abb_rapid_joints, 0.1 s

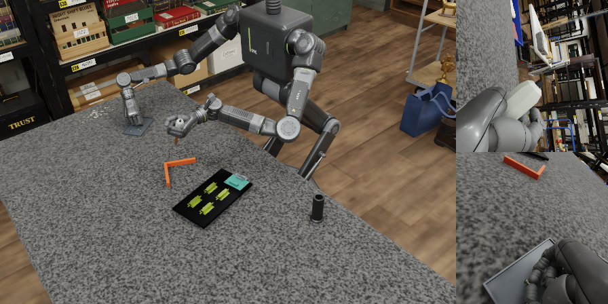R joints 44 29 -7 45 65 -90 -73, 521 -355 -2, -18 10 -98, 50 87 -1, 0, tips 18 38 105, 19 53 107, 6 43 74, -10 40 66, -21 39 59. L joints 42 21 -56 99 144 59 12, 620 58 259, 81 -52 27, -59 -70 40, 0, tips 35 -65 102, 20 -41 64, 5 -39 65, -10 -35 61, -22 -33 58. Torso joints 294. Base. Camera 1223 1295 1155, -46 -64 -61, -78 62 -5
T_ROB_R: MoveAbsJ [44.2,29.4,-7.3,44.8,64.8,-89.6,-72.6], vmax, fine, tool0;
T_ROB_R: g_MoveTo 0.0;
T_ROB_R: Set_thumb [17.7,37.5,105.4];
T_ROB_R: Set_index [19.2,52.6,107.0];
T_ROB_R: Set_middle [6.4,43.1,73.9];
T_ROB_R: Set_ring [-10.4,40.0,65.7];
T_ROB_R: Set_little [-21.3,38.9,59.5];
T_ROB_L: MoveAbsJ [41.5,20.8,-55.9,98.7,144.0,59.2,12.3], vmax, fine, tool0;
T_ROB_L: g_MoveTo 0.0;
T_ROB_L: Set_thumb [34.5,-64.6,101.9];
T_ROB_L: Set_index [20.3,-40.5,64.5];
T_ROB_L: Set_middle [5.5,-38.7,65.0];
T_ROB_L: Set_ring [-9.5,-34.8,60.7];
T_ROB_L: Set_little [-22.1,-32.9,58.1];
Set_torso [293.8];
Set_base [0.0,0.0,0.0];

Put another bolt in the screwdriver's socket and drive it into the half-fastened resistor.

T_ROB_R: MoveAbsJ [43.7,29.8,-7.0,46.8,65.1,-90.6,-71.2], vmax, fine, tool0;
T_ROB_R: g_MoveTo 0.1;
T_ROB_R: Set_thumb [18.3,44.8,102.3];
T_ROB_R: Set_index [20.2,46.9,103.9];
T_ROB_R: Set_middle [6.4,43.1,71.4];
T_ROB_R: Set_ring [-10.4,40.0,62.7];
T_ROB_R: Set_little [-20.8,38.9,56.4];
T_ROB_L: MoveAbsJ [41.6,20.9,-55.9,99.0,144.5,59.5,11.8], vmax, fine, tool0;
T_ROB_L: Set_thumb [34.3,-64.9,102.0];
T_ROB_L: Set_index [20.7,-47.6,57.6];
T_ROB_L: Set_middle [4.8,-46.8,60.1];
T_ROB_L: Set_ring [-10.6,-42.8,55.6];
T_ROB_L: Set_little [-21.9,-40.5,48.5];
Set_base [0.0,0.1,0.0];
